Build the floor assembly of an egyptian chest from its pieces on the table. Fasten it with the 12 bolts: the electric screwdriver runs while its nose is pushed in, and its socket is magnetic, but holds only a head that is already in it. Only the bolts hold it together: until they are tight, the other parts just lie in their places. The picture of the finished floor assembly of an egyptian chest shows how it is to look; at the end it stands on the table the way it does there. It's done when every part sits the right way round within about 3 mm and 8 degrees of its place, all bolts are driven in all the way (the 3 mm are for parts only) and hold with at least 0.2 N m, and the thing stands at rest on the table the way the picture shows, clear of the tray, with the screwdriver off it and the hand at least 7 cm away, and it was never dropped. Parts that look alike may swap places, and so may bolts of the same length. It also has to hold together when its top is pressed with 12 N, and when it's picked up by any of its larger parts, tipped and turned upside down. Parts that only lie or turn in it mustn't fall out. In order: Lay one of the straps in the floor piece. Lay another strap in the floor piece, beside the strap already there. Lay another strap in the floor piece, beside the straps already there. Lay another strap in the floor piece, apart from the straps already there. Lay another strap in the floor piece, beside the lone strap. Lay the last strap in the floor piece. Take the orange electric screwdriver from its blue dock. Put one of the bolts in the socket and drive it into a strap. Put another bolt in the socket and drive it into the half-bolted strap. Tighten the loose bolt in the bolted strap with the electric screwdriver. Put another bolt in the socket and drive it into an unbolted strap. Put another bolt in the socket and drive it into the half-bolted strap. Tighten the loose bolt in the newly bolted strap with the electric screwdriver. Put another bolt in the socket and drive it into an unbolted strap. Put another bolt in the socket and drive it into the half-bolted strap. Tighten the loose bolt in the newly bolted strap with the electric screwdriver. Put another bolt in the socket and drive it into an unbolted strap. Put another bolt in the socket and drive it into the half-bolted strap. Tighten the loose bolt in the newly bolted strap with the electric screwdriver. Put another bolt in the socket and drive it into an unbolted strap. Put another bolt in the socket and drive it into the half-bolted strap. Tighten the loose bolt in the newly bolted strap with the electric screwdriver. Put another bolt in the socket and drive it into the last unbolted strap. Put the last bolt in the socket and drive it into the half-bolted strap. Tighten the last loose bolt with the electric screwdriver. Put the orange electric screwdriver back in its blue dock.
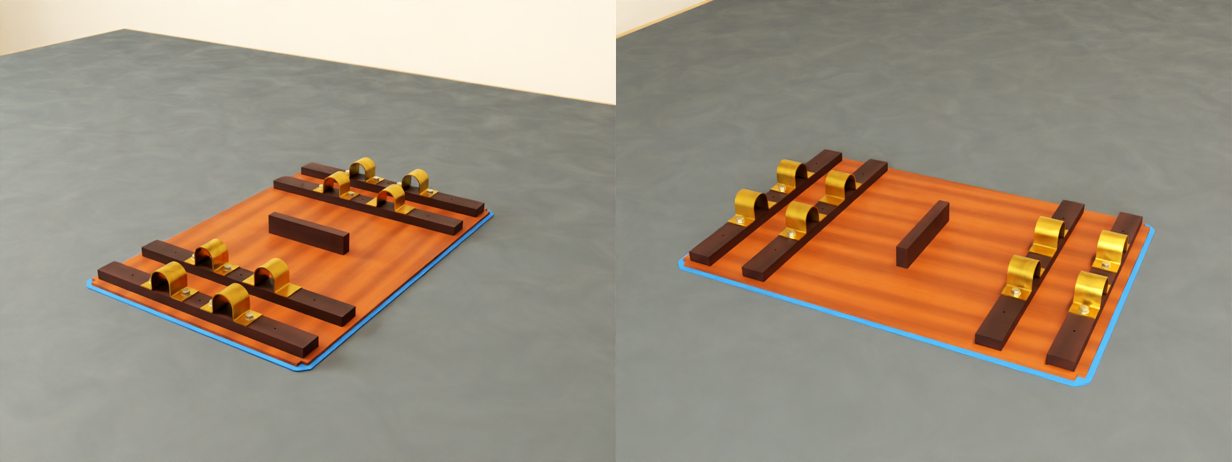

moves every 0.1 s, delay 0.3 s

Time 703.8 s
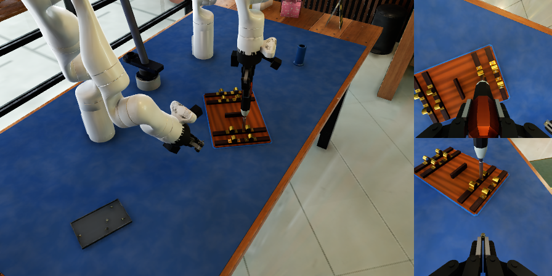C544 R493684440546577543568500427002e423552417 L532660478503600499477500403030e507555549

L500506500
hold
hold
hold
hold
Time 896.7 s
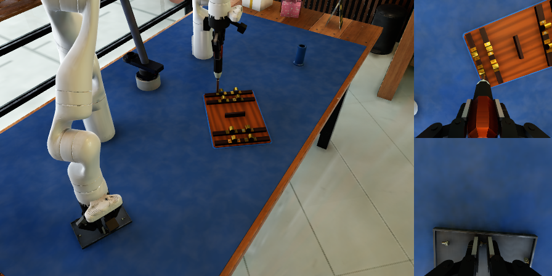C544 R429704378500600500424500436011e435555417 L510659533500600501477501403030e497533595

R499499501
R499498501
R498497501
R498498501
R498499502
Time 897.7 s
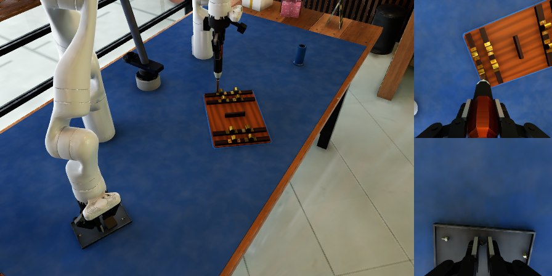C544 R428703379500600500424500436010e434554417 L510659533500600501477501403030e497533595

R500501500500500500514
R500500500500500500504
hold
hold
hold
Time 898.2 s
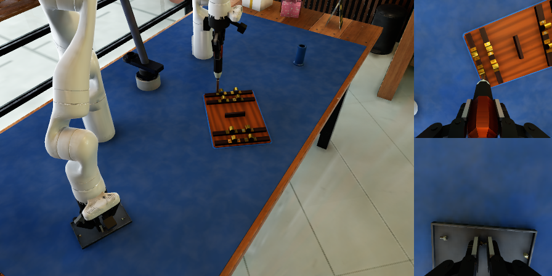C544 R427704379500600500424500436012e433554417 L510659533500600501477501403030e497533595

hold
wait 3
R500499500
R500497500500499500500
R500494499500497500500
R500493499500494500494
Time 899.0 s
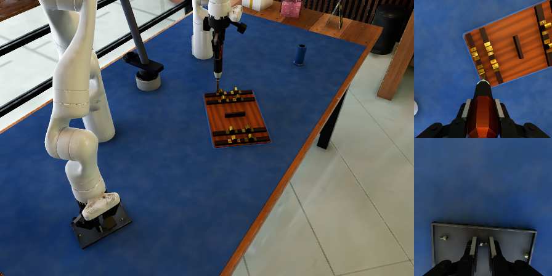C544 R427704379500600500424500436015e433555417 L510659533500600501477501403030e497533595

R500494499500489500500
R499495500500484500500
R498496500500479500500
R498498500500475500500
R499499499500472500500
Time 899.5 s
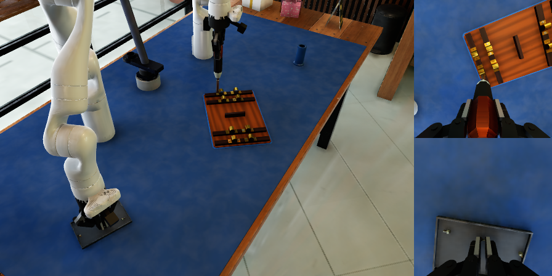C544 R427701379500600500432500427008e432553418 L510659533500600501477501403030e497533595

R498499498500470500500
R498500498500468500500
R498500499500467500500e488500497
R498500499500468500500
R498500499500469500500
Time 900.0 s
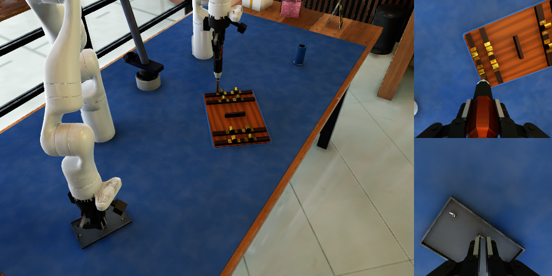C544 R427700379500600500475500403007e426551418 L510659533500600501477501403030e497533595

R498500499500472500500
R499500499501477500500
R499500499501484500500
R499500499500491500500
R499500500500496500500
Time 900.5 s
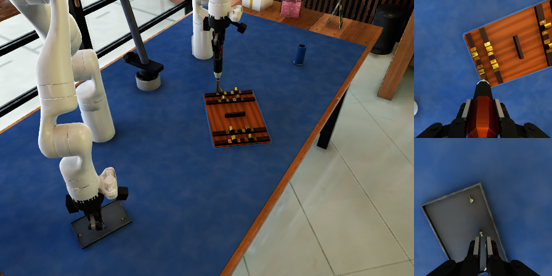C544 R425700378500600500531500405007e419551416 L510659533500600501477501403030e497533595

hold
hold
R500500500500500500500
hold
hold
hold
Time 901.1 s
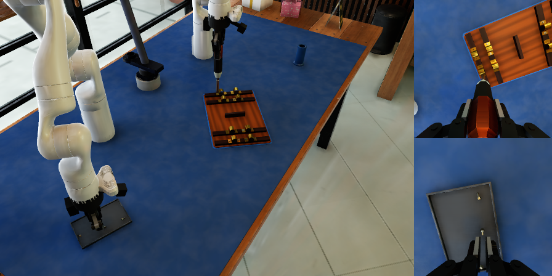C544 R425700378500600500543500409007e416551415 L510659533500600501477501403030e497533595

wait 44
R500501500500499500500 L501499500
R500502500
R499504500500498500500 L501499499
R499506500 L501499499
R499508501500498500500 L501500500
R500507501 L501501501
R500505500 L500501500
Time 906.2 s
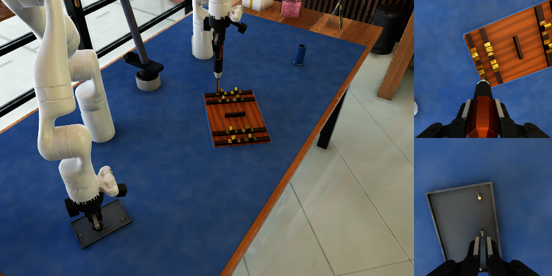C544 R425701378500600500544500410007e416552415 L510659533500600501477501403030e497533595

L499501500
R501501500
hold
L500501500500500500500
R500501500500500500495
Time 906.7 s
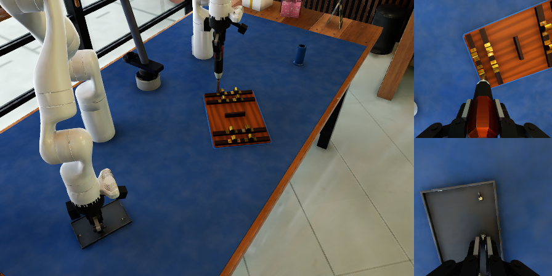C544 R425704378500600500546500411007e416553413 L510660533501600501477501403030e497533594

hold
hold
hold
hold
hold
hold
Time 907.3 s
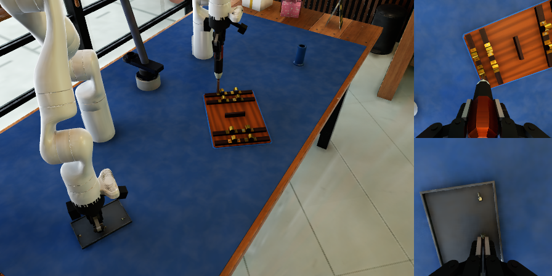C544 R425704378500600500546500411002e416553413 L510660533501600501477501403030e497533594

R500497500
R500493501
R500490500
R500490500
R500493500
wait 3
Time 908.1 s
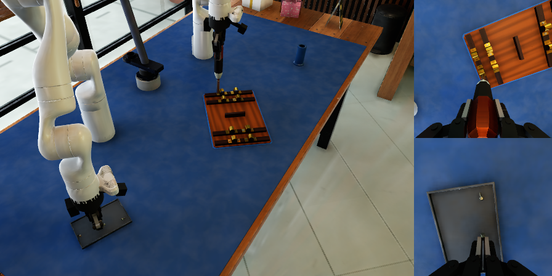C544 R425700378500600500546500411002e416551415 L510660533501600501477501403030e497533594

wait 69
L499501501
L498501501
L497501501
L498501501
hold
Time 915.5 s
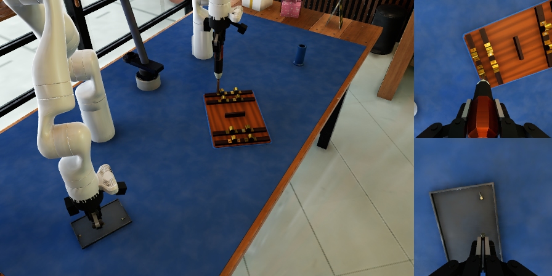C544 R425700378500600500546500411002e416551416 L510660533501600500477501403030e497533594

hold
L501501500
hold
hold
hold
hold
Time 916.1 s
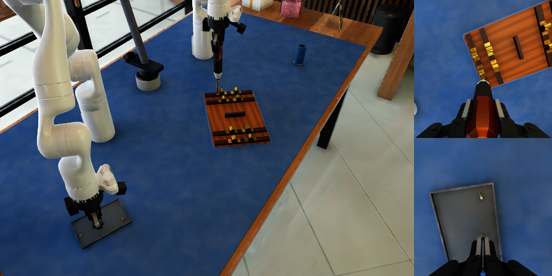C544 R425700378500600500546500411002e416551416 L510660533501600500477501403030e497533595

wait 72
R502497501500500499500 L501503500
R504494502 L501505500
R508490506501499498500 L500506500
R513489512503498497500 L500506501
R520486519505498495500
